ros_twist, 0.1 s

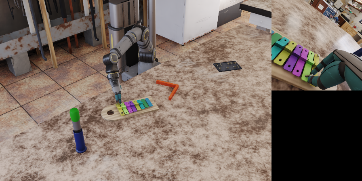R 350 -462 41, 9 7 -99, 80 -60 3, 0, tips 13 29 104, 13 48 105, 5 37 60. Base. Camera 1343 -1180 967, -63 52 -58, 66 75 -3

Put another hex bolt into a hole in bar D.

twist: {linear: {x: 0.007, y: 0.008, z: 0.004}, angular: {x: -0.35, y: 0.26, z: 0.00}}
gripper: {position: 0.000}
thumb: {thumb_x: 0.000, thumb_y: 0.000, thumb_z: 0.000}
index: {index_x: 0.000, index_y: 0.000, index_z: 0.000}
middle: {middle_x: 0.000, middle_y: 0.000, middle_z: 0.000}
cmd_vel: {linear: {x: 0.000, y: 0.000}, angular: {z: 0.00}}
